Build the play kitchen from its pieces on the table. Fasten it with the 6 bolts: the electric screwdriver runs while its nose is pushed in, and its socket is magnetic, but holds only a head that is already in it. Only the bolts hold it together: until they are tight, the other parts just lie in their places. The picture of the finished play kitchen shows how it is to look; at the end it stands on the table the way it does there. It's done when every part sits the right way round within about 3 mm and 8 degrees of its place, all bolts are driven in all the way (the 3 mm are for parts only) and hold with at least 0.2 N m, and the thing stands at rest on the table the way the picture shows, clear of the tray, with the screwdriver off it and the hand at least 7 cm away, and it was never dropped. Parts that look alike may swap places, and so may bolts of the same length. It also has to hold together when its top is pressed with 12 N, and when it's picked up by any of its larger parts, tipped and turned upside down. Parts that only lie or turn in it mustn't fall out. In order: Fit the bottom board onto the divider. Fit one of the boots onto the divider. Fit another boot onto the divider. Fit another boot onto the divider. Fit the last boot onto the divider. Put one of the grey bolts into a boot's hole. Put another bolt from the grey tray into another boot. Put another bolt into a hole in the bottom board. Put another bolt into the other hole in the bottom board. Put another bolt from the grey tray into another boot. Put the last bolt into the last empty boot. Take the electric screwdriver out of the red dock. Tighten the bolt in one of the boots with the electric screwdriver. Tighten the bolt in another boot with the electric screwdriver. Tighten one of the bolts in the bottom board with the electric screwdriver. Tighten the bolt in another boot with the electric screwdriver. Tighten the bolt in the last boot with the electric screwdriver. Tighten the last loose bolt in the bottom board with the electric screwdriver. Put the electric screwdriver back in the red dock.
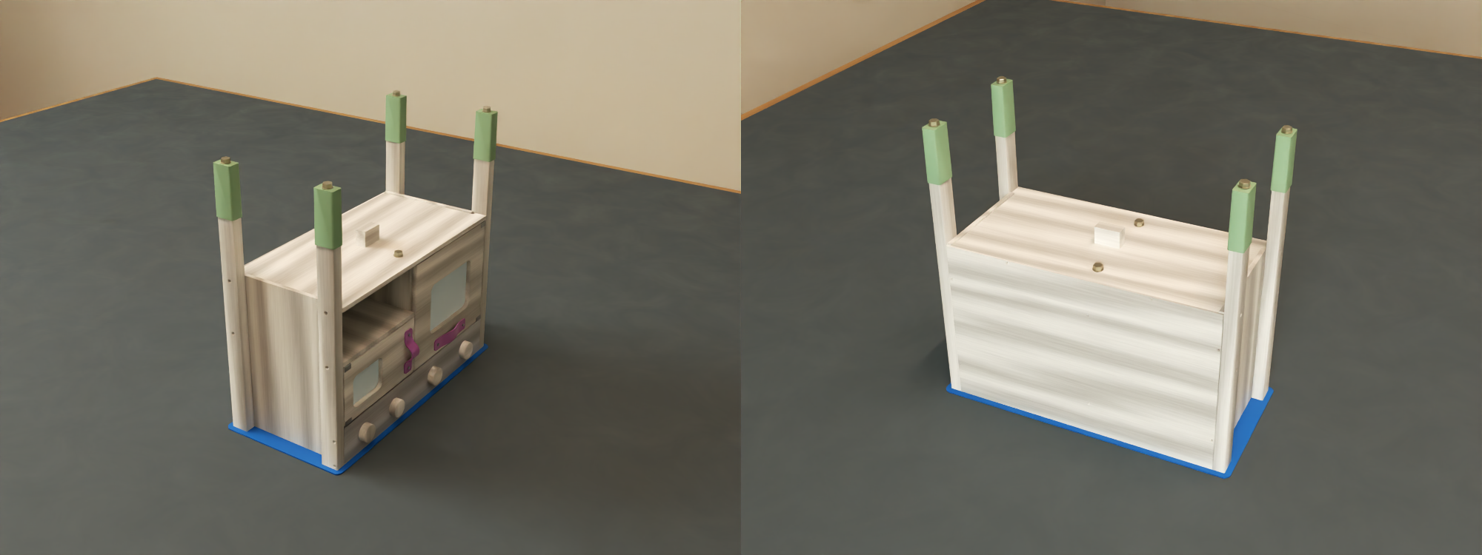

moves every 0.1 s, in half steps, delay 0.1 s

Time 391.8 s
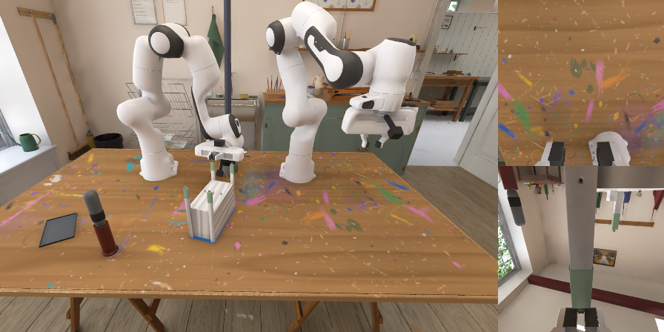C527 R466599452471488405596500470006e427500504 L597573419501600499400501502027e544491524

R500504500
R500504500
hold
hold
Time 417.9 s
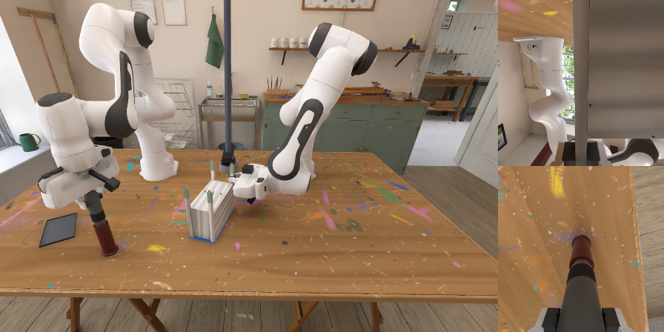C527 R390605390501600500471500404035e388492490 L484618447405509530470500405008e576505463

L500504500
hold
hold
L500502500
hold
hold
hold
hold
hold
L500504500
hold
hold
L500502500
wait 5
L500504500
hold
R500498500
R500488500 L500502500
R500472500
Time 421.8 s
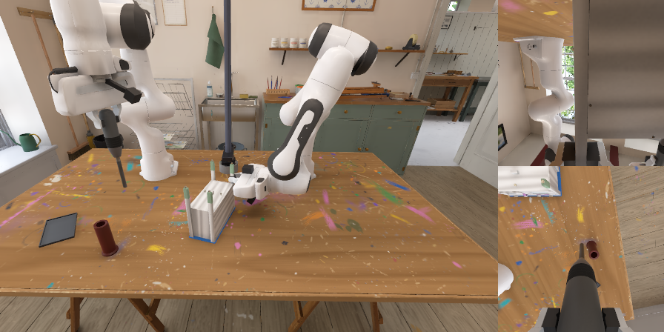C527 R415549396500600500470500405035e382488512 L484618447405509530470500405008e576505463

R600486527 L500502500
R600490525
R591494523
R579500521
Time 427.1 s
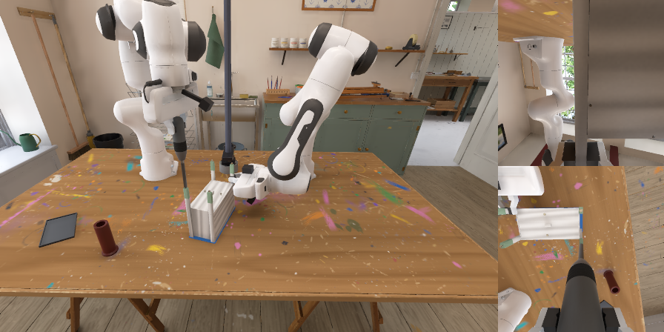C527 R452556406501600499470499405035e389488509 L484618447405509530470500405008e576505463

hold
R498512502
L500504500
hold
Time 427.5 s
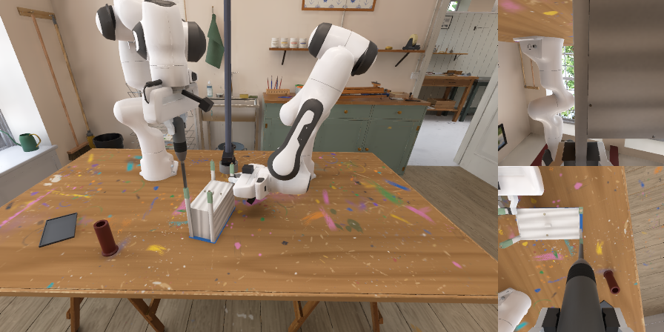C527 R452557406501600499470499405035e389488509 L484618447405509530470500405008e576505463

hold
R498512502 L500502500
hold
R498512502
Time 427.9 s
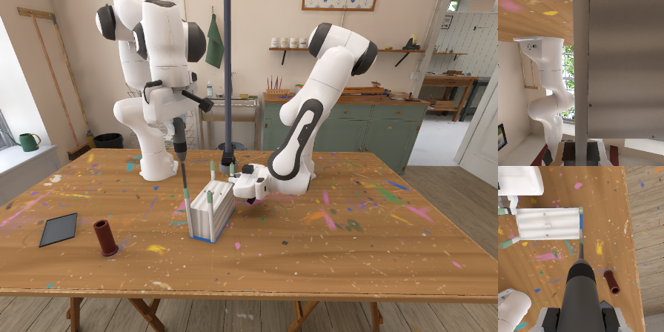C527 R452557406501600499470499405035e389488509 L484618447405509530470500405008e576505463

hold
R498514502
hold
L500504500
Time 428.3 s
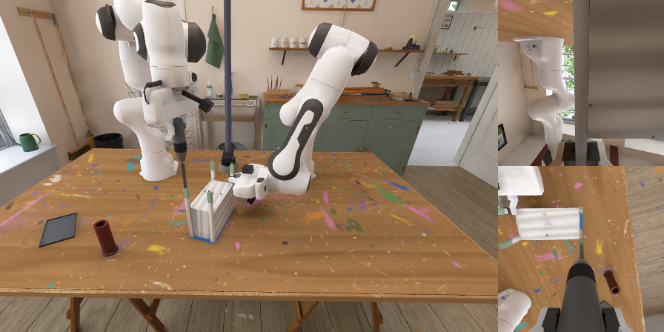C527 R452557406501600499470499405035e389488509 L484618447405509530470500405008e576505463

R498512502
hold
R498512502504502501500 L500502500
hold
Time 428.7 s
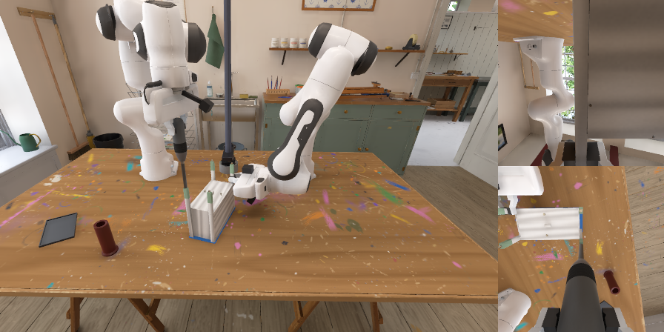C527 R452557406501600499470499405035e389488509 L484618447405509530470500405008e576505463

R498512502
R498514502
hold
R498512502502500502500
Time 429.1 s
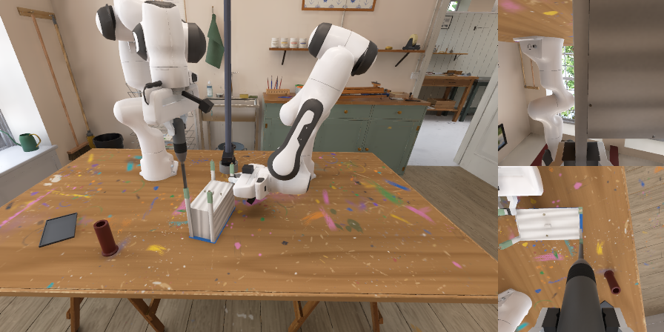C527 R452557406501600499469500405035e389488508 L484618447405509530470500405008e576505463

L500504500
R498512502
hold
R498514502 L500502500
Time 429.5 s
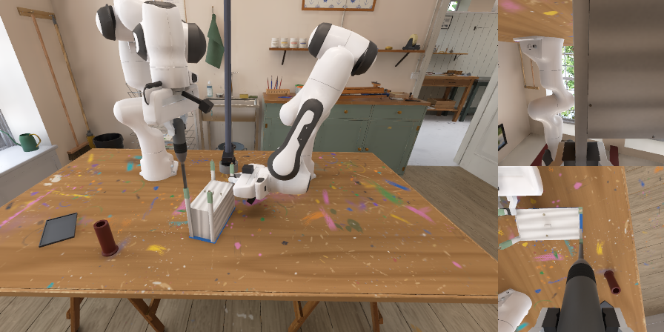C527 R452557406501600499469499405035e389488508 L484618447405509530470500405008e576505463

hold
hold
R498512502
R500498500500502500500
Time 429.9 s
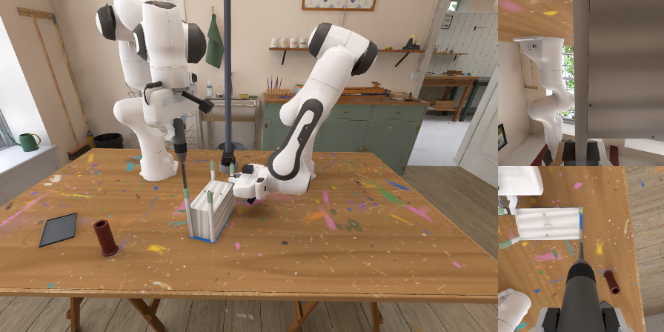C527 R452557406501600499470499405035e389488508 L484618447405509530470500405008e576505463

hold
hold
hold
hold
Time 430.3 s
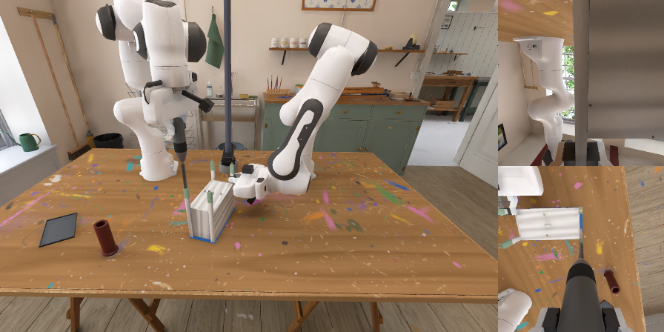C527 R452557406501600499469499405035e389488508 L484618447405509530470500405008e576505463

hold
hold
L500504500
hold
L500502500
hold
hold
hold
hold
L500504500
hold
hold
L500502500
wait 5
L500504500
hold
L500502500
hold
hold
hold
L500504500
hold
R500500500 L500502500
R500492500
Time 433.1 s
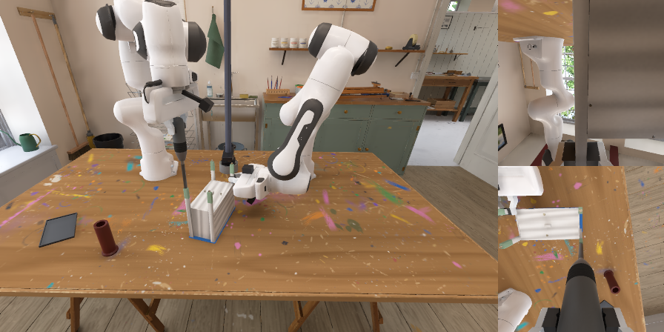C527 R452557406501600499469499405035e389488508 L484618447405509530470500405008e576505463

R504478499
R508456497
R527448491
R552460485502500500500 L500504500
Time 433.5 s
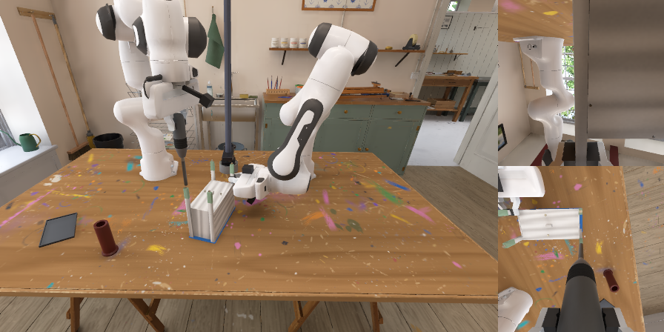C527 R453552406501600499469499405035e389488508 L484618447405509530470500405008e576505463

R570478482
R570488480502500502500
R558500484 L500502500
R541510489
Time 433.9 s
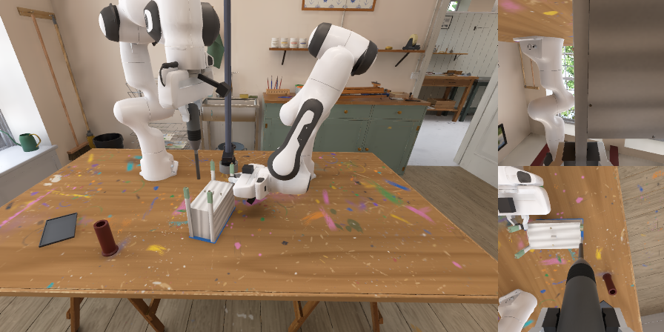C527 R465546402500600501469501405035e396490501 L484618447405509530470500405008e576505463

R523516494
R510514496
R502510498
hold
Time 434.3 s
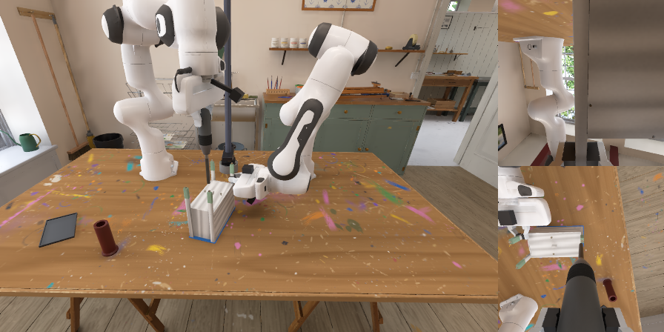C527 R471549400500600501469501405035e400491497 L484618447405509530470500405008e576505463

hold
R500498500
hold
hold
L500504500
hold
L500502500
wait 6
L500504500
hold
L500502500
hold
hold
hold
R500500500
R500508498
R499518496
